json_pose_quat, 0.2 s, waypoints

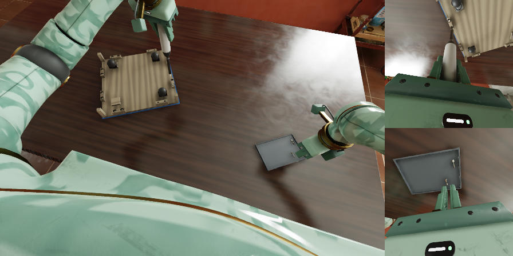R 395 -274 805, 0 0 -100, 62 -78 0, 8. L 581 243 982, 31 -5 -95, 17 99 0, 30. Base. Camera 137 18 1322, 42 13 -90, 29 -96 0
{"right": {"position": [0.395, -0.274, 0.805], "rotation": [0.000, -0.945, -0.328, 0.000], "gripper": 0.008}, "left": {"position": [0.581, 0.243, 0.982], "rotation": [0.156, 0.083, 0.984, -0.013], "gripper": 0.030}, "base": [0.000, 0.000, 0.000]}

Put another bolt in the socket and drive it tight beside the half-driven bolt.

{"right": {"position": [0.394, -0.272, 0.789], "rotation": [0.000, -0.945, -0.326, -0.002], "gripper": 0.009}, "left": {"position": [0.581, 0.242, 0.983], "gripper": 0.000}}
